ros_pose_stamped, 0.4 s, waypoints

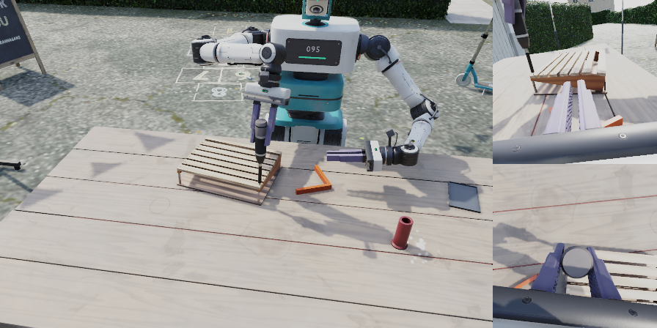R 582 -139 249, 34 -8 -94, -25 -97 0, 36. L 434 90 120, 0 -99 -11, -100 0 0, 10. Base. Camera 1634 -20 875, -82 -13 -56, -15 99 0
right_pose: {position: {x: 0.5819, y: -0.1389, z: 0.2487}, orientation: {x: 0.976, y: -0.127, z: 0.175, w: 0.021}}
right_gripper: {position: 0.0357}
left_pose: {position: {x: 0.4341, y: 0.0902, z: 0.1198}, orientation: {x: 0.527, y: -0.526, z: 0.473, w: 0.471}}
left_gripper: {position: 0.0100}
base: {forward: 0.0000, left: 0.0000, turn_left: 0.000}

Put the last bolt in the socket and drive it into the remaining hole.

right_pose: {position: {x: 0.5809, y: -0.1391, z: 0.2412}, orientation: {x: 0.976, y: -0.127, z: 0.175, w: 0.021}}
right_gripper: {position: 0.0203}
left_pose: {position: {x: 0.4337, y: 0.0901, z: 0.1202}, orientation: {x: 0.527, y: -0.526, z: 0.473, w: 0.471}}
base: {forward: -0.0002, left: 0.0000, turn_left: 0.000}
